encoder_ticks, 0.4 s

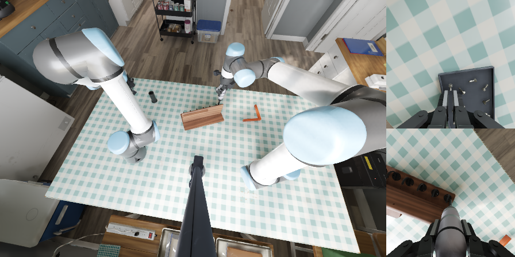R joints 23 7 106 113 90 -24, 483 -95 191, 1 1 -100, 73 -68 0, 36. L joints -36 18 120 141 91 27, 546 616 39, 3 4 -100, -89 45 0, 6. Camera -100 9 842, 42 6 -91, 15 -99 0
2311,2132,3250,3335,3075,1775,36,1637,2257,3409,3649,3087,2358,6

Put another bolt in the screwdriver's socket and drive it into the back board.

2316,2138,3254,3345,3075,1779,26,1637,2271,3415,3669,3087,2359,8
